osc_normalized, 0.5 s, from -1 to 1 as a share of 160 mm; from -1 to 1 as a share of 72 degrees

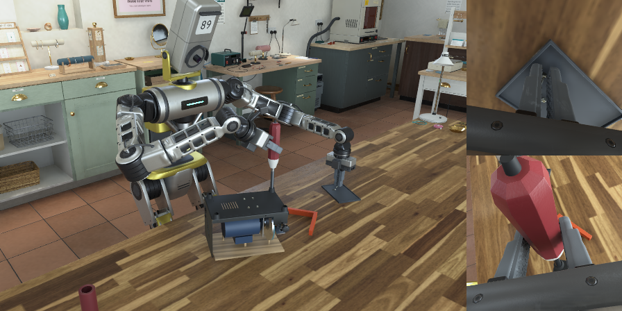R 461 46 1062, 12 81 -57, 99 -15 0, 33. L 424 493 781, 0 0 -100, 100 8 0, 7. Base. Camera 1279 -859 1531, -69 62 -38, 67 75 0

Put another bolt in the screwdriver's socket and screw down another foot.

[0.000, 0.000, 0.000, 0.000, 0.000, 0.000, 0.57, 0.003, -0.109, 0.055, 0.000, 0.000, 0.000, 0.79, 0.000, 0.000, 0.000]
